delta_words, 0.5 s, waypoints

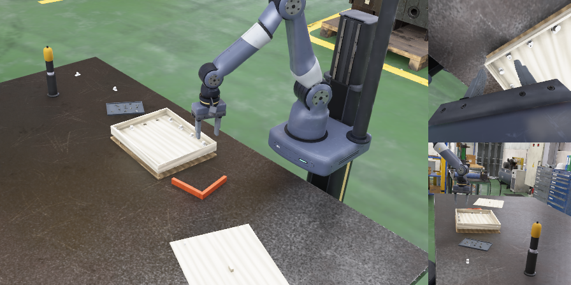R 29 963 1575, 0 100 0, -91 0 -42, 60. Base. Camera 1062, 3 54 84, 100 -5 0

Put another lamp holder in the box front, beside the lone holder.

R right 22 down 10 away 17 cw 5 B500500500
